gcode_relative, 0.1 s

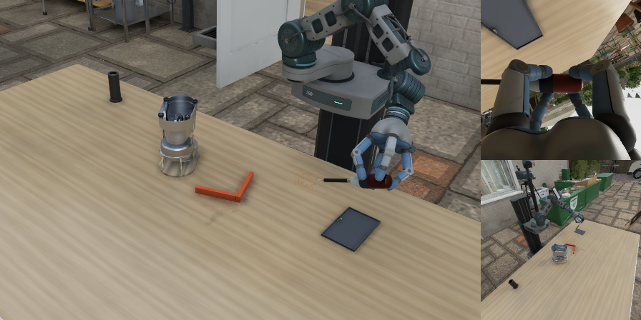R 574 400 174, 80 16 -58, 51 33 79, 49, tips 0 -34 156, 33 0 156, 0 35 156, -33 0 156. Base. Camera 1612 740 888, -68 -49 -54, -60 80 3

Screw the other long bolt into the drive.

G91 G1 X4.1 Y-20.0 Z10.2 A2.2 B-0.7 C-2.3 S34.3
